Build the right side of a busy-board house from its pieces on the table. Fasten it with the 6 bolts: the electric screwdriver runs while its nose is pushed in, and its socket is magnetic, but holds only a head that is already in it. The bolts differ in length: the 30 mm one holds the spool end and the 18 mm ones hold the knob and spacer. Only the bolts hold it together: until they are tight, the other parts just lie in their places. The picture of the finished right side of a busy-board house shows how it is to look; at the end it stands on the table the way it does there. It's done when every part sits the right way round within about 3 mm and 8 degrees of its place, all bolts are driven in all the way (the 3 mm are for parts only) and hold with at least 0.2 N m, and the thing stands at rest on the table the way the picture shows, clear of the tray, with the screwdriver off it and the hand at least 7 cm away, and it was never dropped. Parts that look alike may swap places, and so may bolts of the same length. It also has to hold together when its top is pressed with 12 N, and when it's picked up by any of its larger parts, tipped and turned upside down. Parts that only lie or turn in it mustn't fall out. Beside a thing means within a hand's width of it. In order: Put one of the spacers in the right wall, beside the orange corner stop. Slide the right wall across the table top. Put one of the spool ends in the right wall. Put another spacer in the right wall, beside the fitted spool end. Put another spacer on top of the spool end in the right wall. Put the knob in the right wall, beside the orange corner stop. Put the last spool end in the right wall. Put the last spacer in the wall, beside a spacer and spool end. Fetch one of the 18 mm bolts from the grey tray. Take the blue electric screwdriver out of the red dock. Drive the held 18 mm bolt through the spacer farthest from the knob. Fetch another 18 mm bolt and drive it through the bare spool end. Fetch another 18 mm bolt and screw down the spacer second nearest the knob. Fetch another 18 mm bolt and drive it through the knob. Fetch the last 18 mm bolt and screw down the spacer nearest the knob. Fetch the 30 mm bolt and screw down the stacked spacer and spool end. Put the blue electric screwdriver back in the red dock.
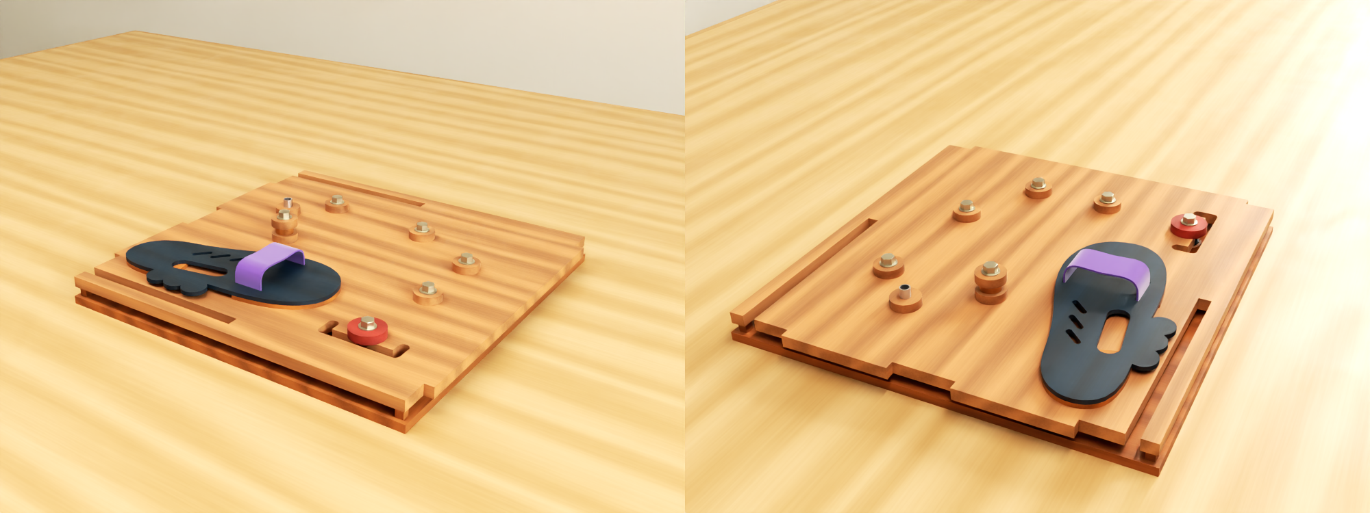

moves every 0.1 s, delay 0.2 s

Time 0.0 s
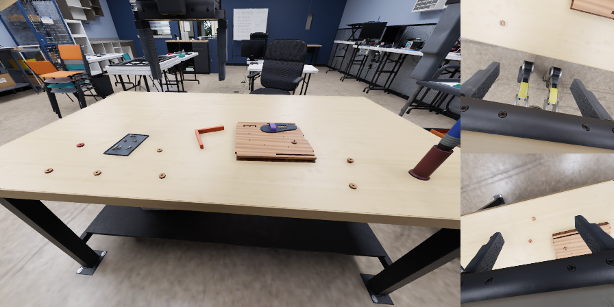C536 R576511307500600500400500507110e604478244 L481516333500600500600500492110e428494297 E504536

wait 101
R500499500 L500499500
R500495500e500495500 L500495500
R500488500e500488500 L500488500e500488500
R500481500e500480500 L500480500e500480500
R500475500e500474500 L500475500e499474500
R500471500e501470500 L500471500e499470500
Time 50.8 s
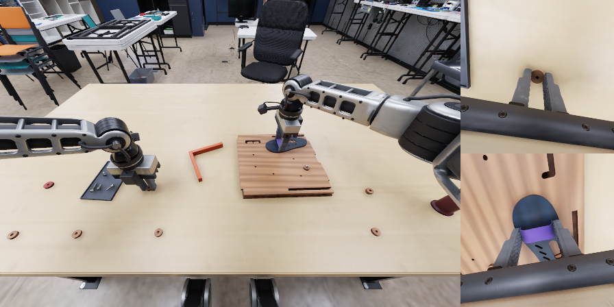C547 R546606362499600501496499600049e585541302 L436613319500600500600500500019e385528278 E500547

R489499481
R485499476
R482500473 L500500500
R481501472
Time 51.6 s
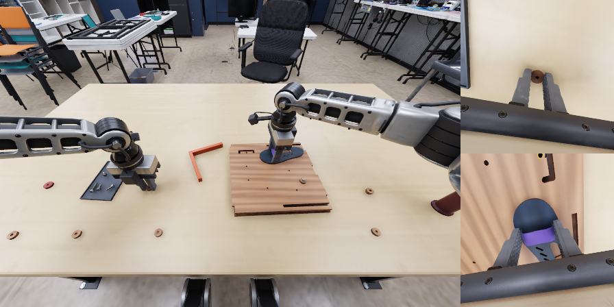C547 R537606347500600502496498600049e591542299 L436613319500600500600500501019e385528278 E500547

R495500493
R497500496499500500520
hold
hold
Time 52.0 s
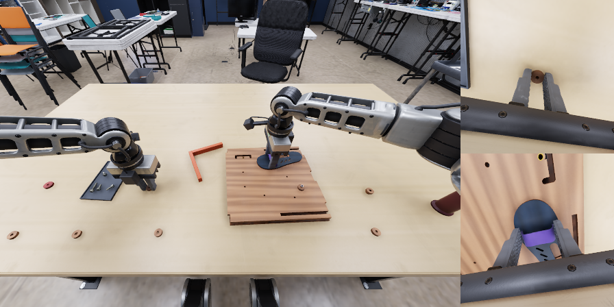C547 R534606342500600501496498600049e591542298 L436613319500600500600500500019e385528278 E500547

hold
hold
hold
hold
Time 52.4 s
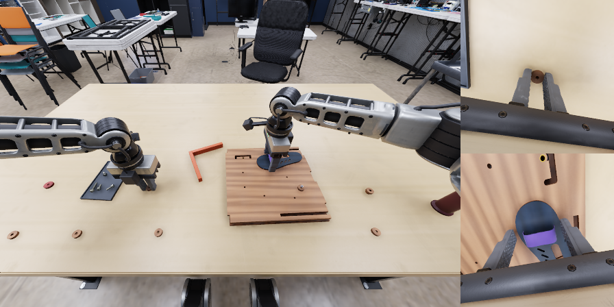C547 R533606342500600501496499600069e591542299 L436613319500600500600500500019e385528278 E500547

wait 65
R501496500 L502495501
R501488499 L505484502
R508482496 L514475503e506487507
R521483490e520494489 L529473504
R535487486 L543476505e524488526
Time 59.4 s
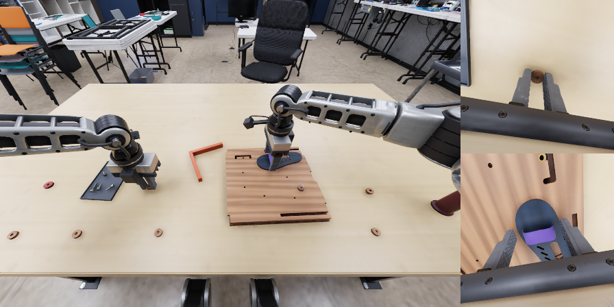C547 R534604342500600501496499600069e591541298 L437610320500600500600500501019e385527278 E500547

R545491484 L552483507
R549491484500500500467 L556487508
R550496484 L556492507
R550497484 L556492508e544496528
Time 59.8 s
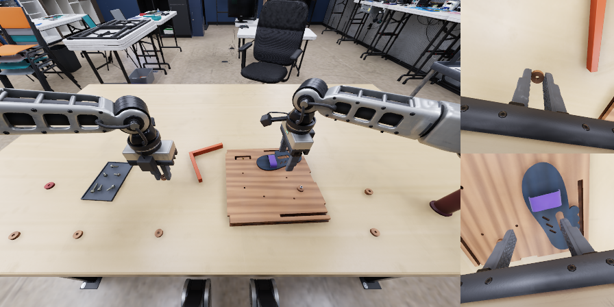C547 R547599337500600501496499600069e603539291 L454601322500600500600500500019e395523288 E500547

R550497484 L556493508
R550499483499500500500 L556494509
R549502483 L555497510
R549504483 L555500511
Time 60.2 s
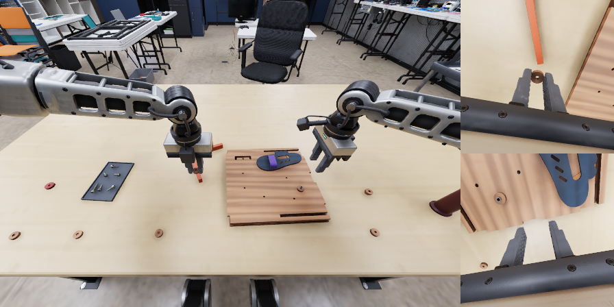C547 R568597330500600501496499600036e617537276 L478598326500600500600500501019e414522301 E500547

R549504485 L554501511
R548505486 L546504509
R545506485 L532507506
R538507486 L518508503
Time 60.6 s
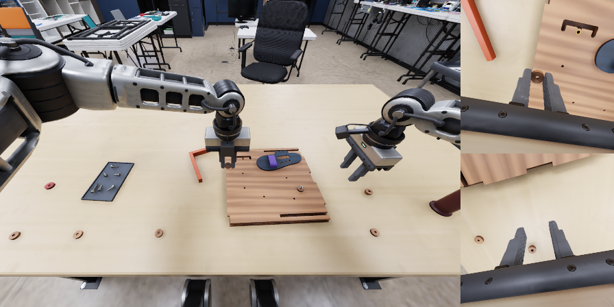C547 R589598323500600501496499600036e626535260 L501597330500600499600500501019e436525307 E500547

R527508490 L507504501
R516507494
R507504498
hold
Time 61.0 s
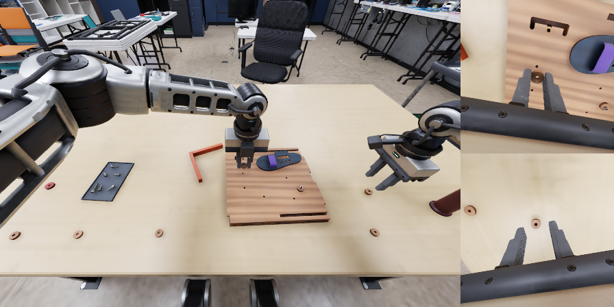C547 R606601317500600501496499600036e629533250 L511600332500600500600500500019e445527308 E500547

R500500500
hold
hold
hold
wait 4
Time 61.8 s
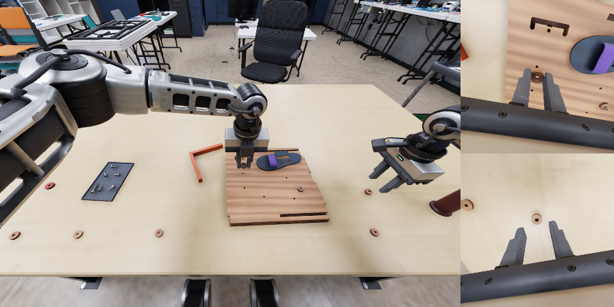C547 R607602317500600500496500600036e629533249 L511600332500600500600500500019e445527308 E500547

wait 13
L500501500
R500507499 L500508500
R499515499 L500516500
R499521499 L500519500
R499522501 L500516501
R500518501 L500512500
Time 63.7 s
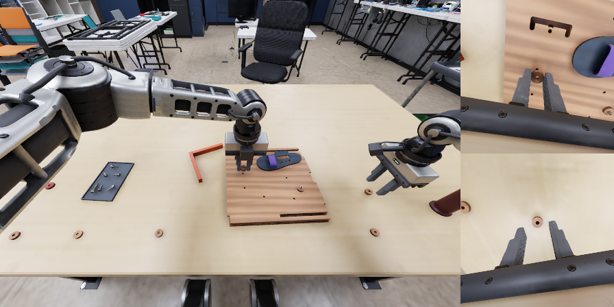C547 R607606317500600500496499600036e629534249 L511604332500600500600500500019e445529308 E500547

R500512501 L500508500e502501500
R500506500 L500504500
R500502500
hold
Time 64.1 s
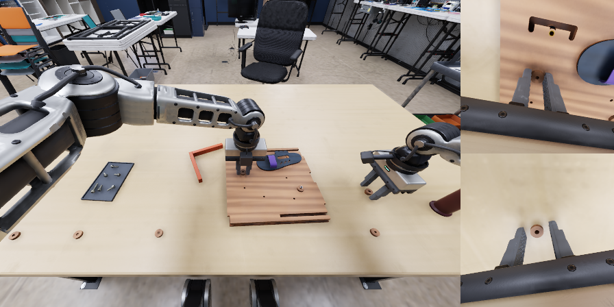C547 R607613317500600500496500600036e628536251 L511609332500600500600500500019e446532308 E500547

R500500500500500500478 L500500500500500500517
hold
hold
hold
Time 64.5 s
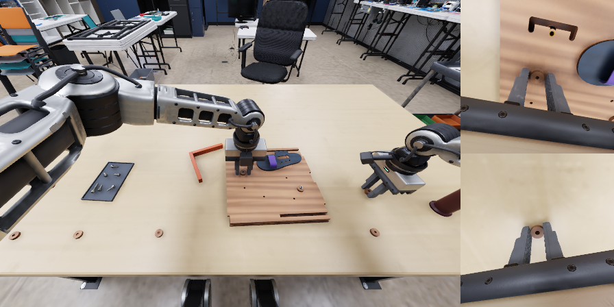C547 R607613317500600500496500600019e628536251 L511609332500600500600500500036e446532308 E500547

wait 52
R500498500 L500498500
R499489499499500501500 L501489499500500499500
R496478499498498504500 L502478498500501495500
R488467499494492510500 L505470493502503486500
R479462499490487517500 L508466488504504477500
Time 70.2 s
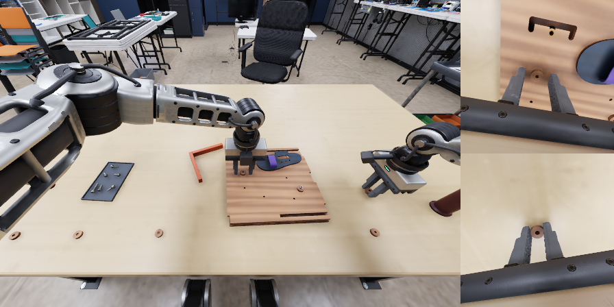C547 R607611317499600500496500600020e628535251 L511607332501600500600499500036e446531308 E500547

R472461500488484522500 L509463483505505472500
R468463500488484524500 L510464480505505471500
R465466500490484525500 L512466476506505471500
R464468500491485526500 L512469473506505471500
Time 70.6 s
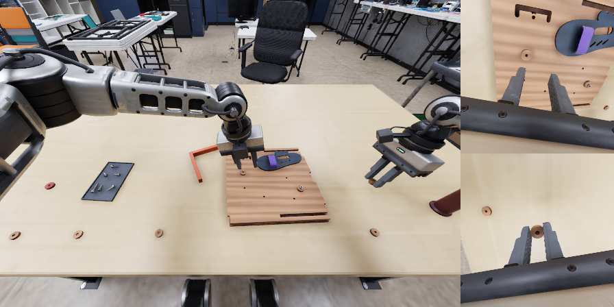C547 R599596316479597486478509597020e628534254 L514593327530595504595471494036e429527306 E500547

R461470500492486527500 L512470471507505471500
R459472501493487528500e490503523 L513470471507504471500
R459474499494488528500 L514470471507504471500e475522484
R460473497496489529500e491508516 L516470471508504471500
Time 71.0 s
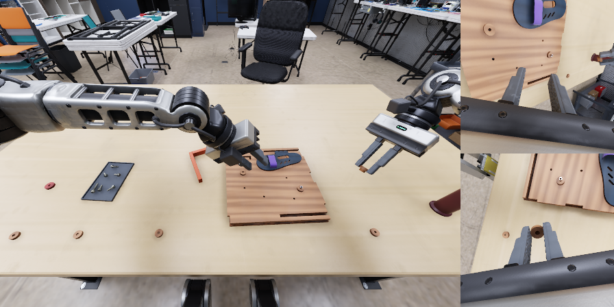C547 R584582316450580466453509588020e624536264 L519579316567574509574435483036e411532300 E500547

R459476494497490530500 L519471473508503471500
R459479493497492530500 L520476477507502475500
R459479494497494531500 L519482488505501483500
R459481493497495531500 L517491497503500490500
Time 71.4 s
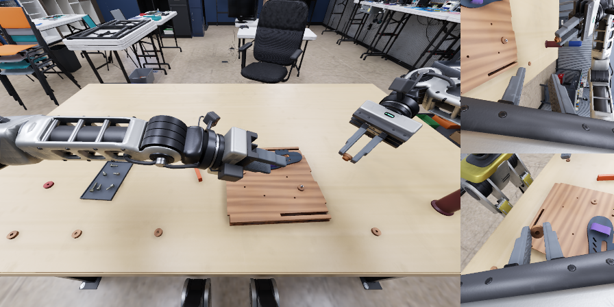C547 R566570315430551450439491578020e620537272 L525565304592538512540413471036e403544294 E500547

R458484491498496529500 L511497502
R460486489499498526500
R470491488499500518500
R481496490499500509500
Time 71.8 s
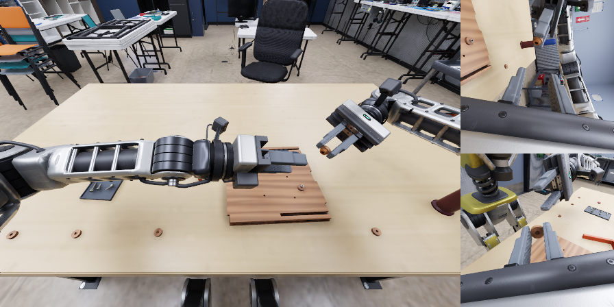C547 R548562312419515443442467574020e616545275 L532560301597521513524409466036e407556292 E500547

R491498495 L500500500
hold
hold
hold
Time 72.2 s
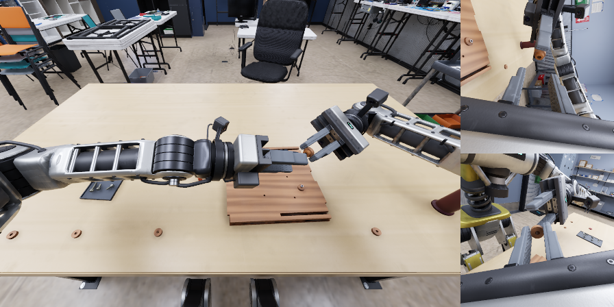C547 R539559308418500442448458574020e615549275 L532560301597521513524409466036e407556292 E500547

hold
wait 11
L505500504
L512500509
L515500511
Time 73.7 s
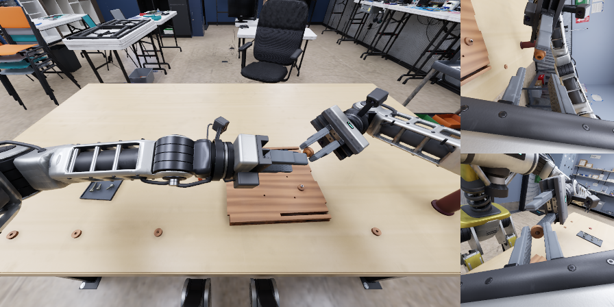C547 R539559308418500442447458574020e615549275 L532560301597521513524409466036e407556292 E500547

L512501509
L507501506
hold
L501500500
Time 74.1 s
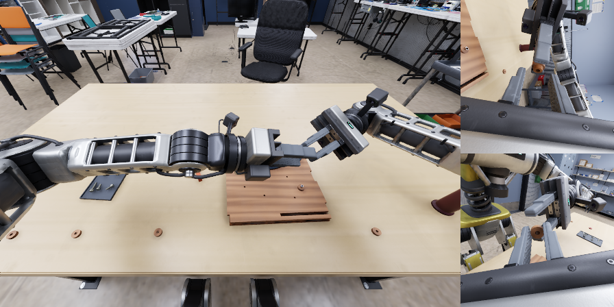C547 R539559308418500442447458574020e615549275 L538560305597521513524409466036e412556295 E500547

L500500499500500500473
hold
hold
hold
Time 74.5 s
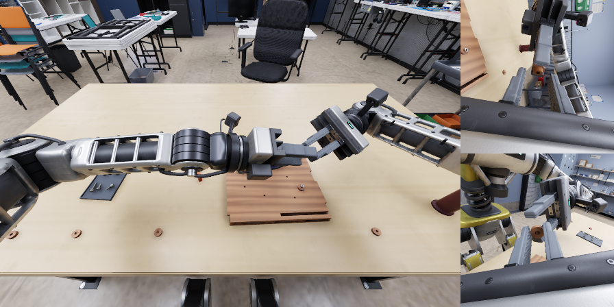C547 R539559308418500442447458574020e615549275 L538560305597521513524409466019e413556296 E500547

hold
L500500500500500500496
L500500500500500500504
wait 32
R500500500500501500517
hold
R500500500500500500500
hold
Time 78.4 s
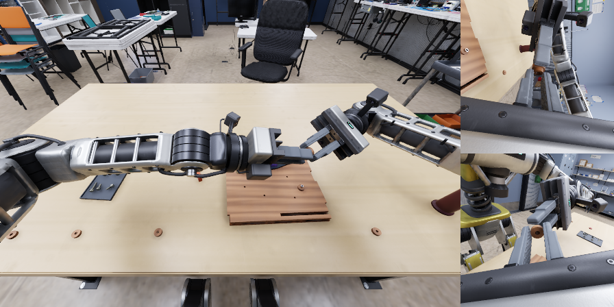C547 R539559308418500442448458574027e615549275 L538560305597521513524409466009e413556296 E500547

L500500500
hold
hold
hold
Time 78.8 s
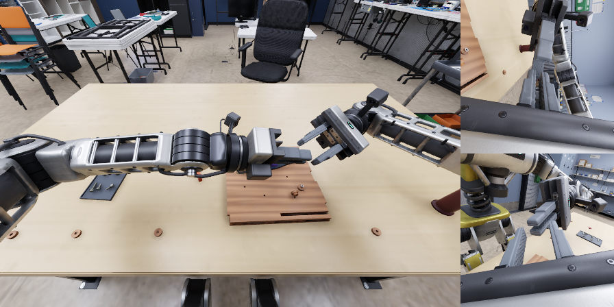C547 R539559308418500442448458574037e615549275 L538560305597521513524409466007e413556296 E500547

hold
hold
hold
hold
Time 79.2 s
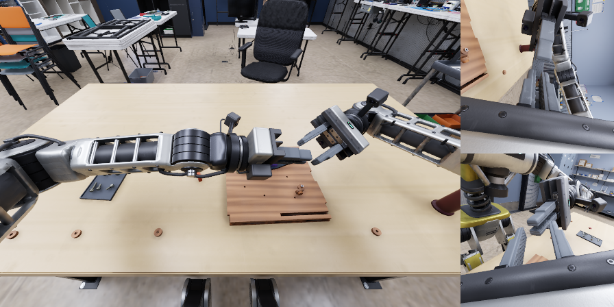C547 R539559308418500442448458574037e615549275 L538560305597521513524409466007e413556296 E500547

hold
hold
hold
hold
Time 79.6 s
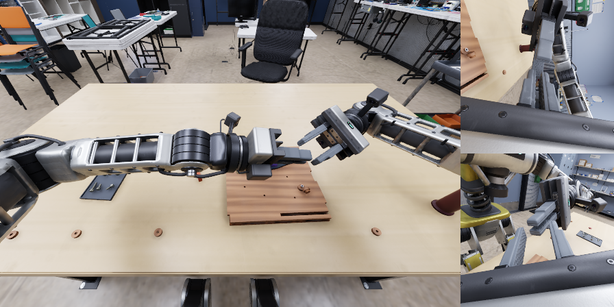C547 R539559308418500442448458574037e615549275 L538560305597521513524409466007e413556296 E500547

hold
hold
hold
hold
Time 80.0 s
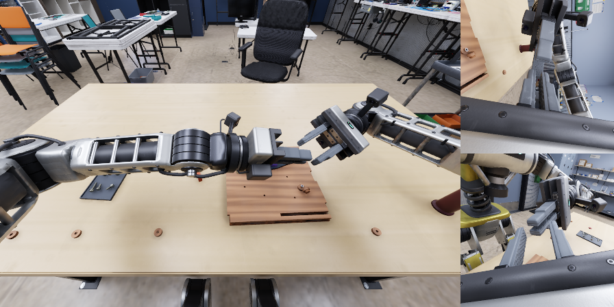C547 R539559308418500442448458574037e615549275 L538560305597521513524409466007e413556296 E500547

hold
hold
hold
hold
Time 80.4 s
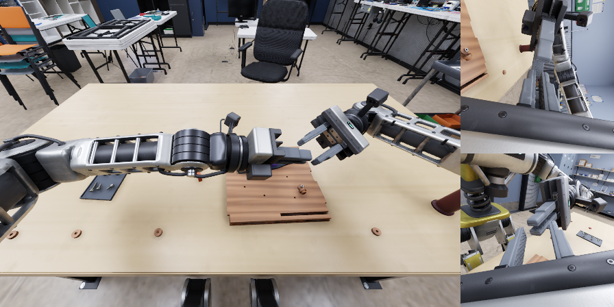C547 R539559308418500442448458574037e615549275 L538560305597521513524409466007e413556296 E500547

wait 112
R502500501501500500500 L498500499
R509501506503501499500 L489501493
R514504509508503497500 L478502486498501503500
R514510508518506494500 L466506481494502510500
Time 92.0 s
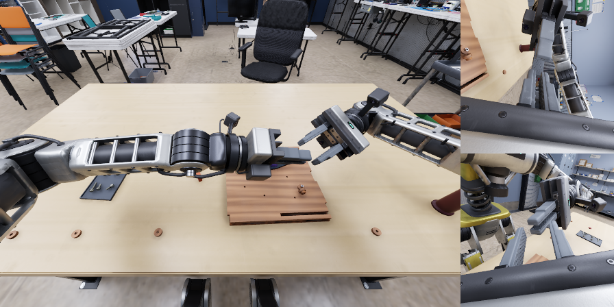C547 R540559308418501442448457574037e615549275 L537560305597521513524409466007e413556295 E500547

R511516504526507491500 L457511478491503518500
R508520502529506489500 L450516480489503523500
R506522501530505488500 L447518483487503525529
R505522501530504487500 L445520485487502527500
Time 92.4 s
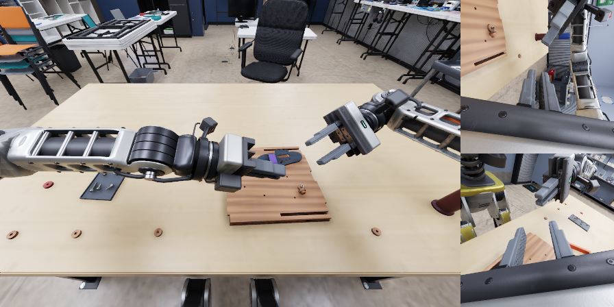C547 R545564311415524453448443564037e619546271 L522563297592539507540412474007e401545292 E500547

R506522500530502485500 L444521486487502527500
R505522500529500484500 L444523487488502527500
R505521500528499483500 L445525489488501528500
R504521499527498482500 L445526491489500528500e493488491
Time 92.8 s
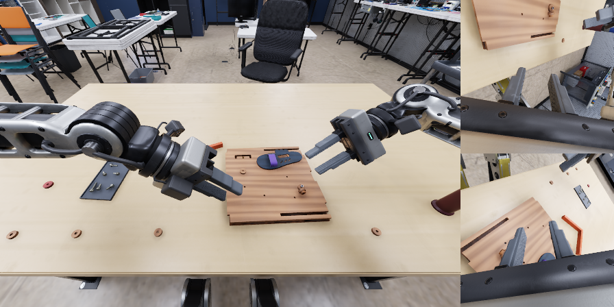C547 R547574311422557475438431537037e624541262 L498572290571570495569429488036e389529283 E500547

R504520499527497481500e506489485 L445526493490499528500
R504520500526496480500 L445527495491499529500e500492498
R505521501524495479500e502501494 L447529497492499529500
R506518501523494477500 L452530499493499528500
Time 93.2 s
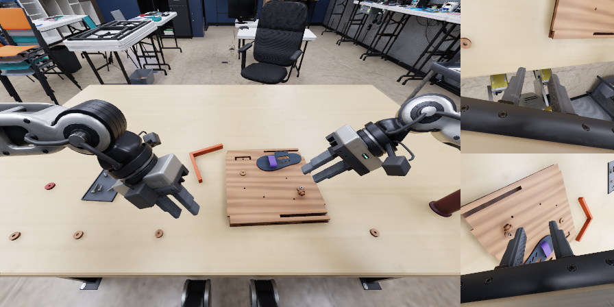C547 R549583311441581501419441507037e627536255 L475583286539591483592460497036e385525278 E500547

R506517500522494476500 L458534499495499525500
R506517501520494475500 L471531500497499516500
R506515502518495476500 L485523500499499508500
R505514503513496481500 L494512499
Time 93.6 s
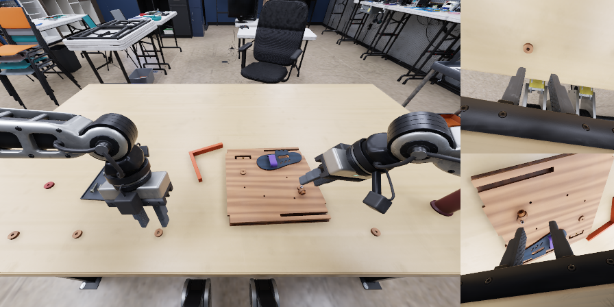C547 R551591311469591527405472485037e627537254 L456596286504597474600496500036e387524280 E500547

R503512503508497488500
R502507502504498494500
hold
hold
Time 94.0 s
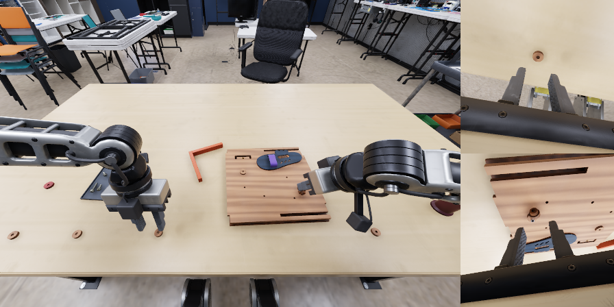C547 R553596312489591541403499477037e625542260 L454601285501596474600500501036e387527281 E500547

hold
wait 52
R500502500 L500503500
R499509500 L499511499
R499516499 L499519498
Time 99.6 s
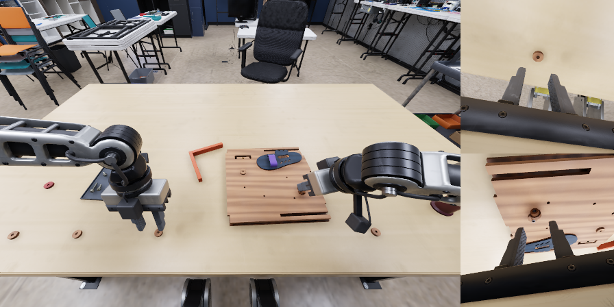C547 R553597312489590541403499476037e625542260 L454601285500597474600500501036e388527281 E500547

R499520499 L499522499
R500520499 L499521499
R500515499 L500517499
R500510500 L500511500
